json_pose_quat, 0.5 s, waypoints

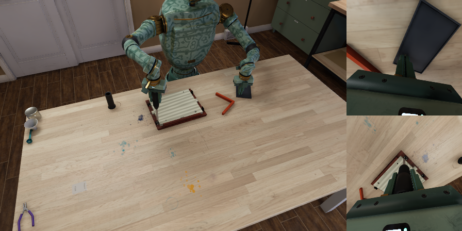R 628 -393 206, -1 0 -100, -50 -87 0, 33. L 555 178 20, 0 0 -100, 29 96 0, 2. Base. Camera 1466 -570 1030, -64 20 -74, 32 95 -1
{"right": {"position": [0.628, -0.393, 0.206], "rotation": [0.001, -0.966, 0.259, 0.003], "gripper": 0.033}, "left": {"position": [0.555, 0.178, 0.020], "rotation": [0.002, 0.149, 0.989, -0.001], "gripper": 0.002}, "base": [0.000, 0.000, 0.000]}

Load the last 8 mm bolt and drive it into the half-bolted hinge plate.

{"right": {"position": [0.628, -0.393, 0.207], "rotation": [0.001, -0.966, 0.259, 0.002], "gripper": 0.000}, "left": {"position": [0.548, 0.146, 0.048], "rotation": [-0.052, 0.030, 0.990, -0.129], "gripper": 0.000}}
